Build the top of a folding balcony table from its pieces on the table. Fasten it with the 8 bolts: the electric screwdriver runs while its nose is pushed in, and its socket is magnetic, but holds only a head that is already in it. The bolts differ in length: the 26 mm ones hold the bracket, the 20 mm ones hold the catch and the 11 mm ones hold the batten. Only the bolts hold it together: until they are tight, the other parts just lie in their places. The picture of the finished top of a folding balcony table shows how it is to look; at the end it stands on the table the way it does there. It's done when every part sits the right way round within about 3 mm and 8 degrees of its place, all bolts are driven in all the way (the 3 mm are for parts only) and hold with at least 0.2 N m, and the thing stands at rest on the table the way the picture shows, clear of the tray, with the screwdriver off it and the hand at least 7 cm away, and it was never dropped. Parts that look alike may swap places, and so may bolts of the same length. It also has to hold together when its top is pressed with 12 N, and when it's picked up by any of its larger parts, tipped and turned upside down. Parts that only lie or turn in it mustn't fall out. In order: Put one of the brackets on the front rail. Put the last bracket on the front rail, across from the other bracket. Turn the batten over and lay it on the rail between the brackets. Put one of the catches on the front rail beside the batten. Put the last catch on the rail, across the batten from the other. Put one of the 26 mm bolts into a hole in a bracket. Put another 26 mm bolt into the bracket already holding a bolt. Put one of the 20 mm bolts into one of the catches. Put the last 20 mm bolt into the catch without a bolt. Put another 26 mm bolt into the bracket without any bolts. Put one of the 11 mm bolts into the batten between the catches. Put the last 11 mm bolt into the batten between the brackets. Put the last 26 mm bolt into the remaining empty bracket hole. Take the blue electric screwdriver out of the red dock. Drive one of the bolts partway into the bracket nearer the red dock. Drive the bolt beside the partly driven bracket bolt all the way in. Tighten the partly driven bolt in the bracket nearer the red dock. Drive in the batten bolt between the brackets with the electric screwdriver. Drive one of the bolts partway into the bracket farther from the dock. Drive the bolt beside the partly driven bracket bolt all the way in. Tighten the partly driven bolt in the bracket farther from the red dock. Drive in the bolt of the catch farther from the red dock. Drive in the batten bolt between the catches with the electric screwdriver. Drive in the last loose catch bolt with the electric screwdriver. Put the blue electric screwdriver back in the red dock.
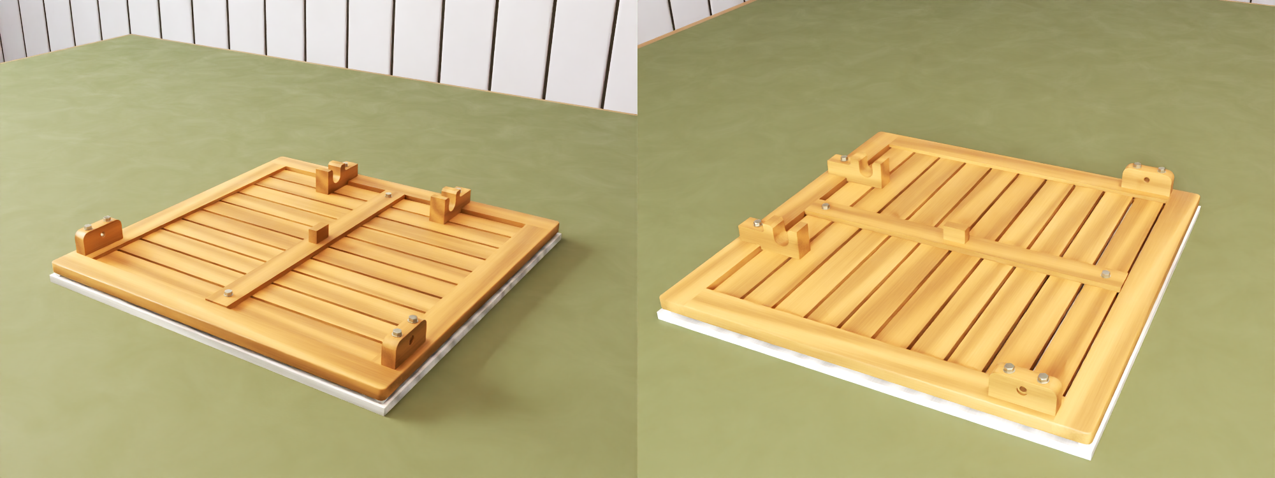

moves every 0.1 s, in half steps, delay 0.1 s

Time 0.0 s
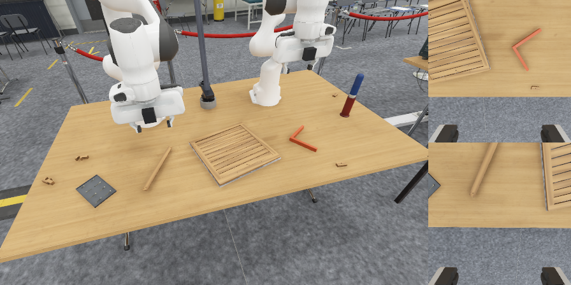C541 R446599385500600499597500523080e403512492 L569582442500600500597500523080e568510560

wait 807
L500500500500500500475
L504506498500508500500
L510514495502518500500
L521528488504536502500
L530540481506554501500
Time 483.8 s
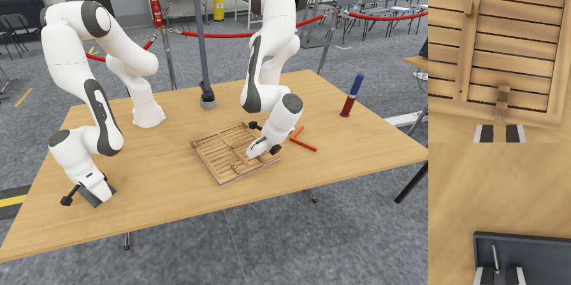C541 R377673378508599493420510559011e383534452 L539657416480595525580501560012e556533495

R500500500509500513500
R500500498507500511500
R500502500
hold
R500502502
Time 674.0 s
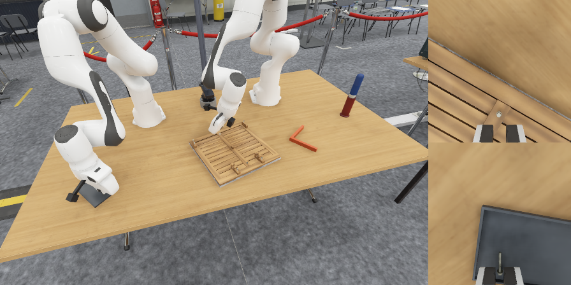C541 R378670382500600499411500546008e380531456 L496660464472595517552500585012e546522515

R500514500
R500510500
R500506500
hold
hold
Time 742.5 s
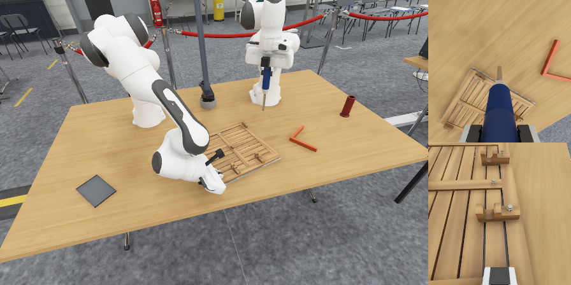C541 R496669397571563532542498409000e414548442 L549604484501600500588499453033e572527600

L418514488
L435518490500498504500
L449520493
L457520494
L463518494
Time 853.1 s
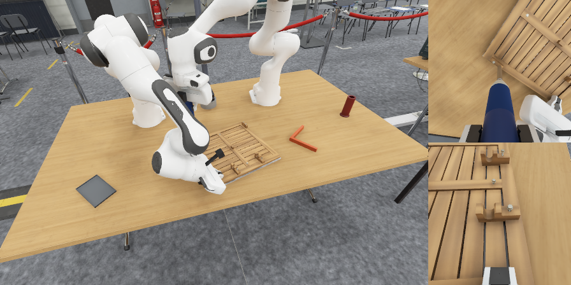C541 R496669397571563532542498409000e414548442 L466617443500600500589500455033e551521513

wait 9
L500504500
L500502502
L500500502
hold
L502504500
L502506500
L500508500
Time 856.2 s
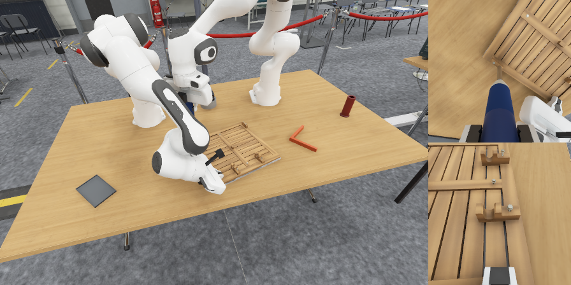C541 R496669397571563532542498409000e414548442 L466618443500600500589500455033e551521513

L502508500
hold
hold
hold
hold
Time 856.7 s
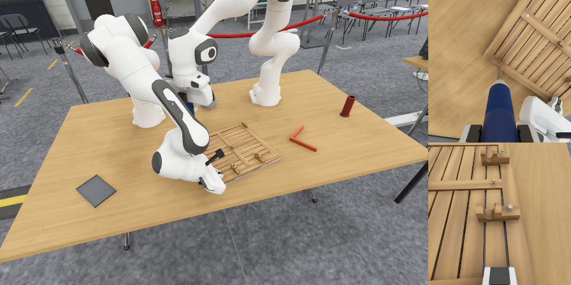C541 R496669397571563532542498409000e414548442 L466618443500600501589500455033e552521513

hold
hold
hold
hold
hold
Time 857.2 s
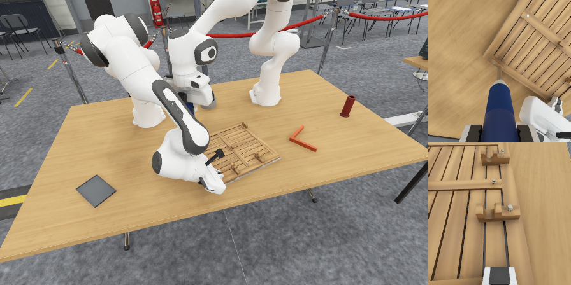C541 R496669397571563532542498409000e414548442 L466618443500600501589500455033e552521513

hold
hold
hold
hold
hold
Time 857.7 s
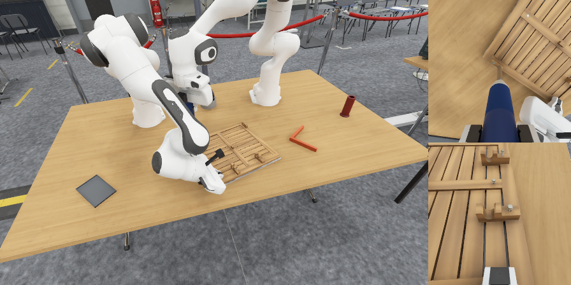C541 R496669397571563532542498409000e414548442 L466618443500600501589500455033e551521513

hold
hold
hold
hold
hold
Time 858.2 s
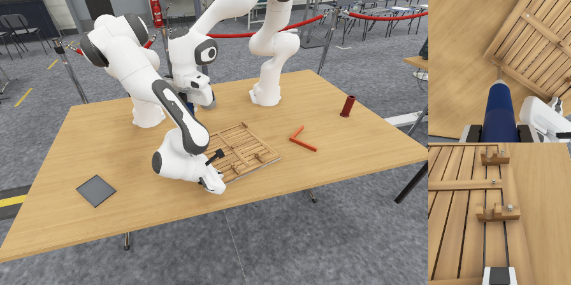C541 R496669397571563532542498409000e414548442 L466618443500600501589500455033e551521513

hold
hold
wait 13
L500504500
L500502500
L500496500
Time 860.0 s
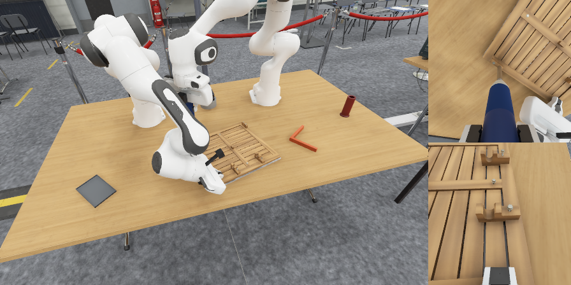C541 R496669397571563532542498409000e414548442 L466618443500600501589500455033e551521513

L500492500
L500484500
L498474500
L496468502
L495472507
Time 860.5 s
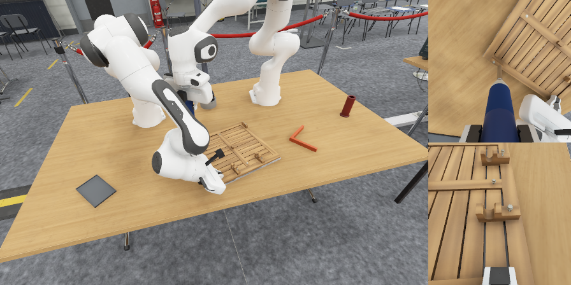C541 R496669397571563532542498409000e414548442 L466616443500600500589500455033e552520514

L491480509
L487492513
L489500513
L491500511
hold
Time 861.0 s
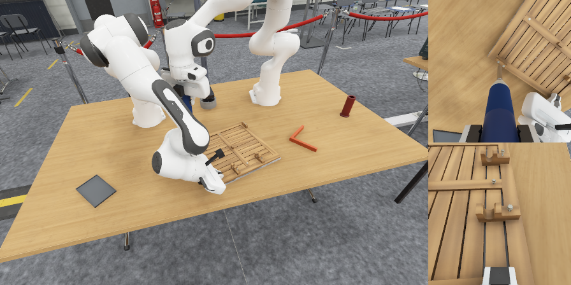C541 R496669397571563532542498409000e414548442 L464612446500600500589500455033e552519516

hold
hold
hold
hold
hold
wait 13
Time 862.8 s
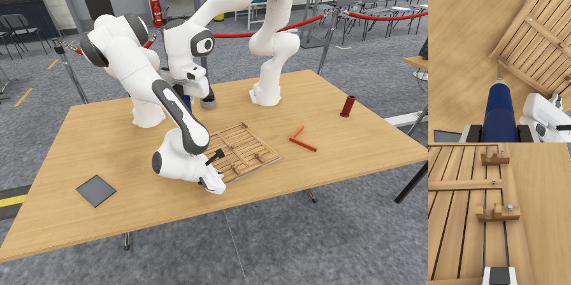C541 R496669397571563532542498409000e414548442 L463612447500600500589500455033e551519516

hold
hold
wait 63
L500500500
L500506502
L503512506
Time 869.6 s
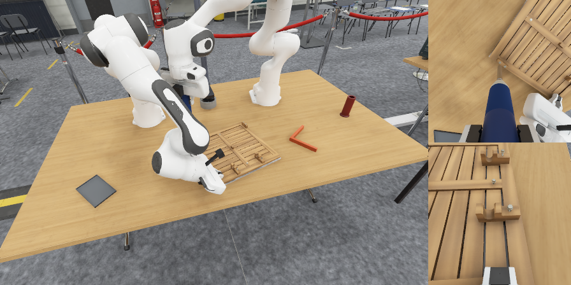C541 R496669397571563532542498409000e414548442 L463612447500600500589500455033e551519516

L505516508
L507512505
L506510503
L502504502
L500504502
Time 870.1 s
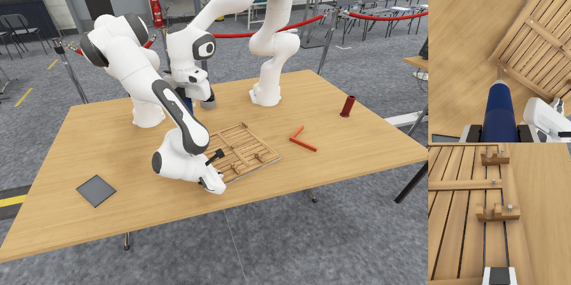C541 R496669397571563532542498409000e414548442 L464616448500600500589500455033e552519516

hold
L500504500
L498502498
hold
L498498500
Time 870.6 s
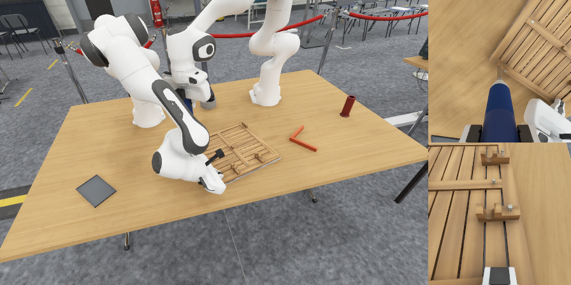C541 R496669397571563532542498409000e414548442 L464617448500600500589500455033e551520516

L498498500
L498500498
L498502498
L500504500
L500504500
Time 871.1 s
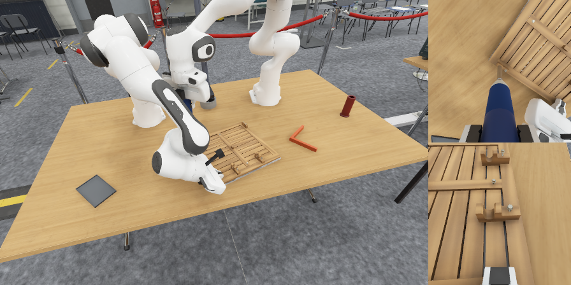C541 R496669397571563532542498409000e414548442 L464617448500600500589500455033e551520515

L500506500
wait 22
L500504500
L500506500
L500508500
hold
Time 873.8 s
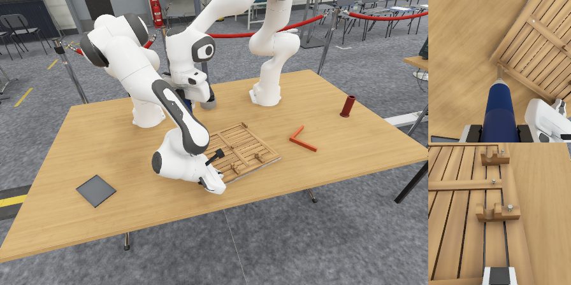C541 R496669397571563532542498409000e414548442 L464617448500600500589500455033e551520515

L500508502
hold
hold
hold
hold
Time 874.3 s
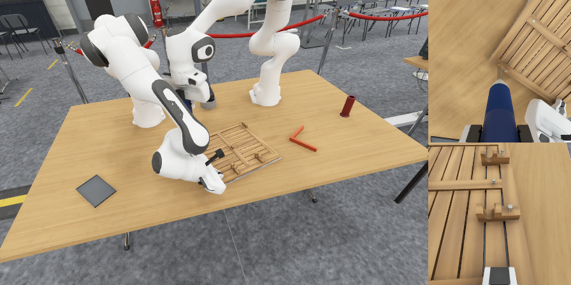C541 R496669397571563532542498409000e414548442 L464618448500600500589500455033e551520515

L500508500
hold
hold
hold
L500508500
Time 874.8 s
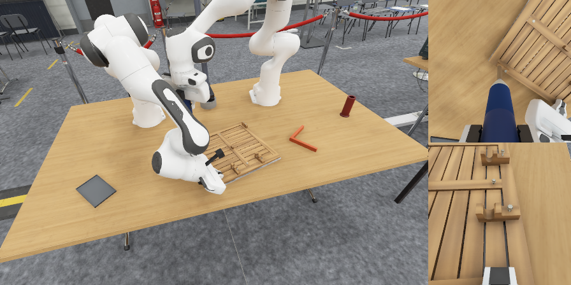C541 R496669397571563532542498409000e414548442 L464618448500600500589500455033e551520515

hold
hold
hold
L500508502
hold
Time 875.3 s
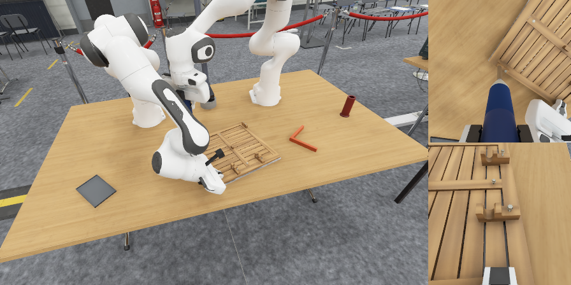C541 R496669397571563532542498409000e414548442 L463618448500600500589500455033e551520515

hold
hold
hold
hold
hold
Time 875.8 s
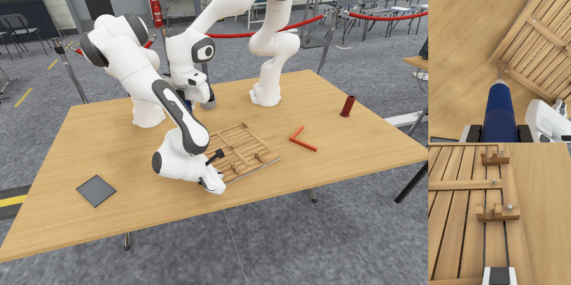C541 R496669397571563532542498409000e414548442 L463618448500600500589500455033e551520515

L500508500
hold
L502508500
hold
L500508502
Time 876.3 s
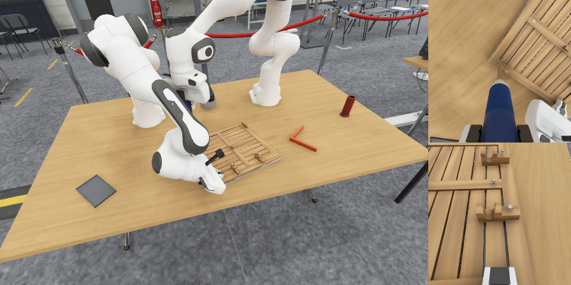C541 R496669397571563532542498409000e414548442 L464619448500600500589500455033e551521514

L500508502
hold
hold
L500508502
hold
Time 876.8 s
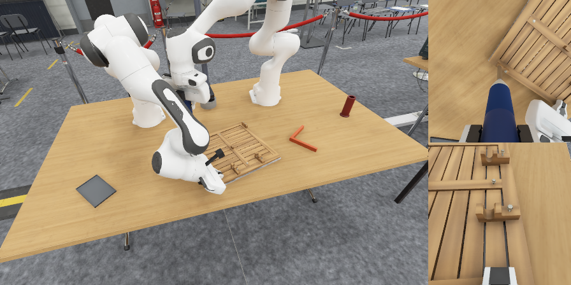C541 R496669397571563532542498409000e414548442 L464619448500600500589500455033e551520515

L500508500
L500508500
hold
hold
L500508502
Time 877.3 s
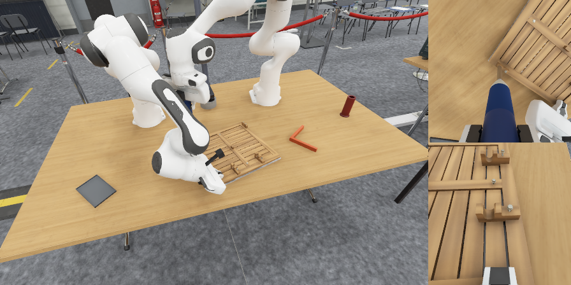C541 R496669397571563532542498409000e414548442 L464619448500600500589500455033e551521514

hold
hold
hold
L502508500
hold
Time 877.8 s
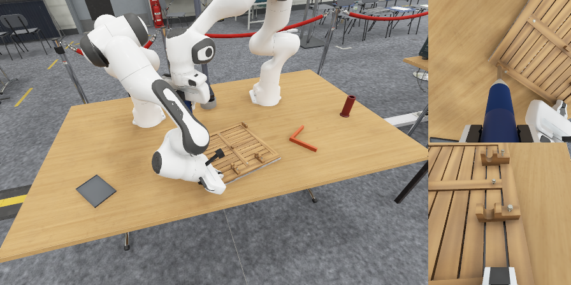C541 R496669397571563532542498409000e414548442 L464619448500600500589500455033e551521514

hold
L500508502
hold
hold
hold
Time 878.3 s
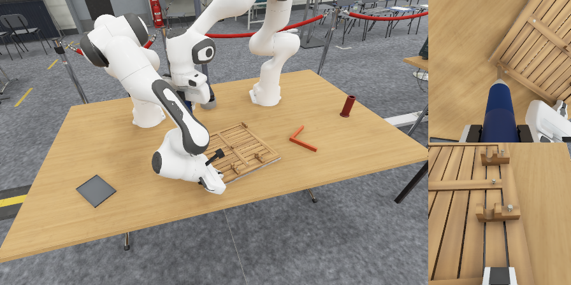C541 R496669397571563532542498409000e414548442 L464619448500600500589500455033e551521514

L500508500
hold
hold
hold
hold
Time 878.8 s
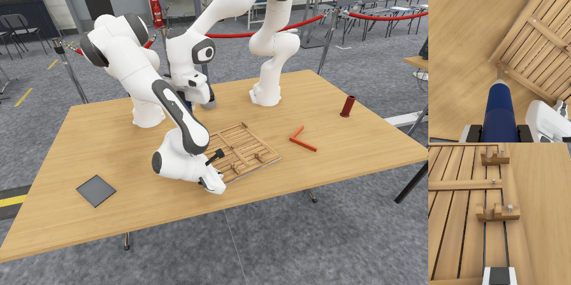C541 R496669397571563532542498409000e414548442 L464619448500600500589500455033e551521514

hold
hold
hold
hold
hold
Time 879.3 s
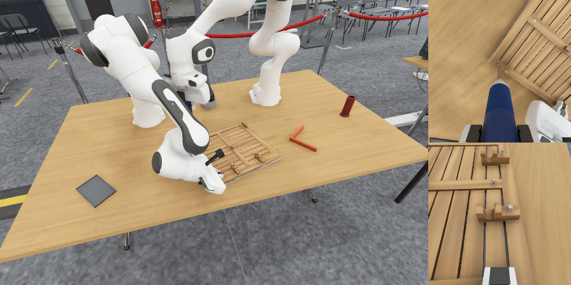C541 R496669397571563532542498409000e414548442 L464619448500600500590500456033e551521514

hold
hold
hold
hold
hold
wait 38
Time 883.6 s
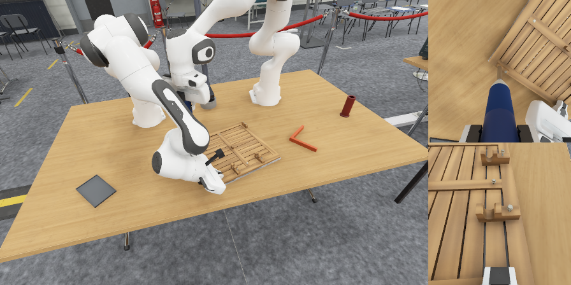C541 R496669397571563532542498409000e414548442 L464619448500600500589500455033e551521514

hold
hold
hold
hold
hold
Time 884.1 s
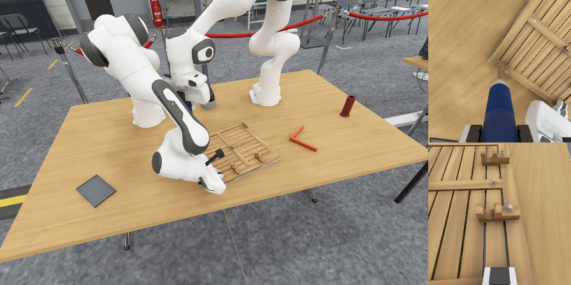C541 R496669397571563532542498409000e414548442 L464619448500600500589500455033e551521514

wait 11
L500504500
L500500500
L500496502
L500490502
L500480500
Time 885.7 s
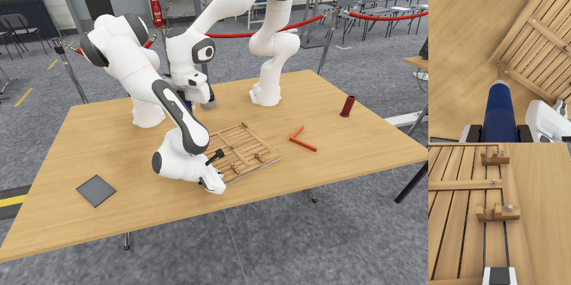C541 R496669397571563532542498409000e414548442 L464619448500600500589500455033e551521514

L500470498
L501468492
L505476485
L508486477
L508496477
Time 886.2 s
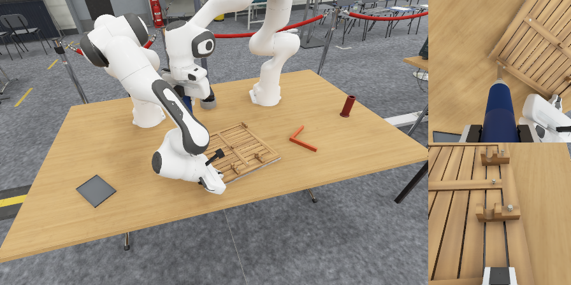C541 R496669397571563532542498409000e414548442 L464613446500600500589500455033e552519516

L506502479
L505502487
L503500494
hold
hold
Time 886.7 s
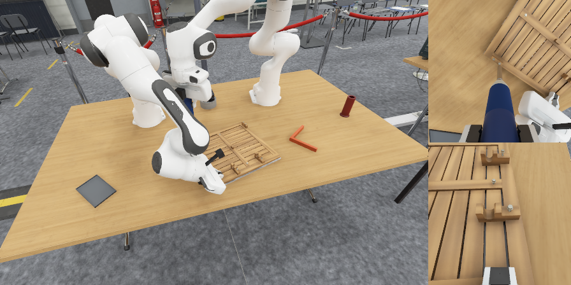C541 R496669397571563532542498409000e414548442 L466613442500600500589500455033e552520514

hold
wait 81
L500502502
L500506502
L502512504
L505516506
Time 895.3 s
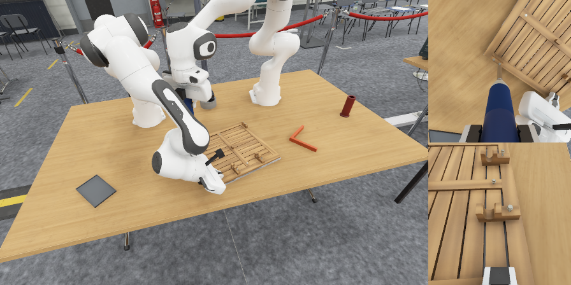C541 R496669397571563532542498409000e414548442 L466614443500600500589500455033e552520514

L502516504
L500510502
L500508500
L500506500
L502506500
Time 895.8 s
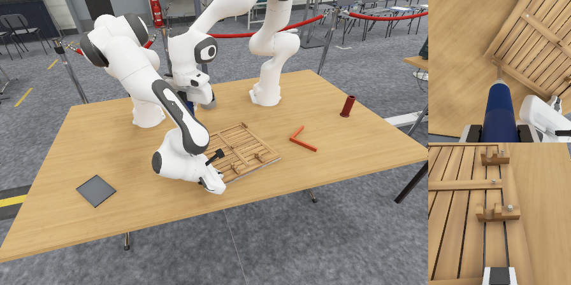C541 R496669397571563532542498409000e414548442 L466617443500600500589500455033e551521514

L500508500
L500510500
hold
hold
hold
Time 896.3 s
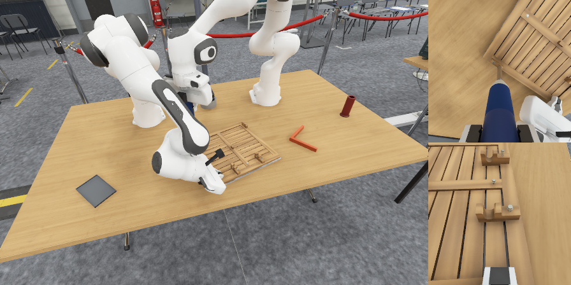C541 R496669397571563532542498409000e414548442 L466618443500600500589500455033e551521513

hold
hold
hold
hold
hold
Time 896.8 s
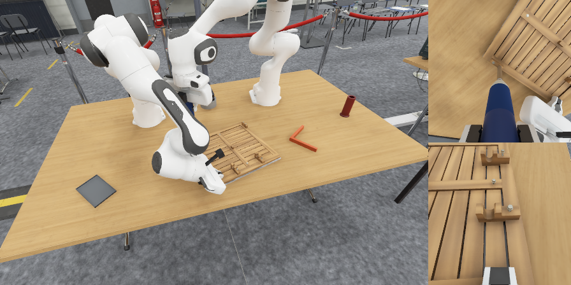C541 R496669397571563532542498409000e414548442 L466618443500600500589500455033e551521513

hold
hold
hold
hold
hold
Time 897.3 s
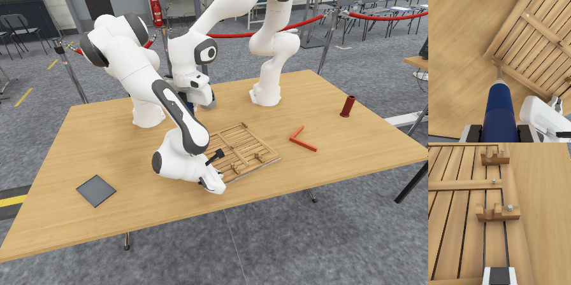C541 R496669397571563532542498409000e414548442 L466618443500600500589500455033e551521513

hold
hold
L500506500
L500508500
L500510500
